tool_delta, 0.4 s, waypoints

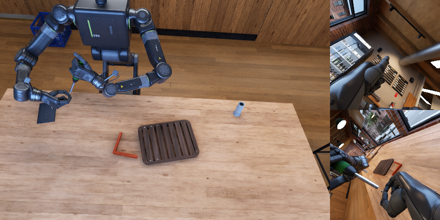R -442 921 783, 74 25 62, 60 17 -78, 0, tips 18 41 105, 19 53 107, 7 45 63, -10 43 56, -22 42 51. L -380 718 851, -53 -28 80, 59 56 58, 0, tips 65 -95 79, 21 -37 71, 5 -33 68, -11 -28 62, -28 -39 73. Base. Camera 1881, 4 79 61, 100 -6 0

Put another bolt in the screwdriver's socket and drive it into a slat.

R504503499492501499500t500506495i500497499m500500500r500500500l500500500 L500499500503499501500t499499500i501497495m500497493r500497495l500500497 B500500500
